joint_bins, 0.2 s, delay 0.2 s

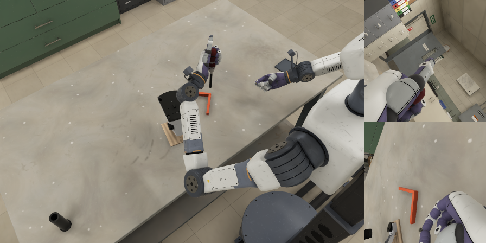R joints 51 67 -90 111 56 1 129, 497 -149 146, 16 99 -5, 72 -15 -67, 0, tips 18 40 106, 19 53 107, 6 44 68, -10 42 60, -22 40 55. L joints 33 27 -24 102 113 -43 33, 535 22 421, -34 -93 16, -94 33 -11, 0, tips 68 -94 79, 22 -40 78, 5 -38 75, -11 -36 71, -29 -46 74. Torso joints 724. Base. Camera -69 624 1165, 49 -31 -81, -59 -80 -6

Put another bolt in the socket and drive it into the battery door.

114 103 141 112 113 147 127 1 128 128 128 128 128 128 128 128 128 128 128 128 128 128 128 128 128 128 128 128 128 128 0 128 128 128 128 128 128 128 128 128 128 128 128 128 128 128 128 128 128 128
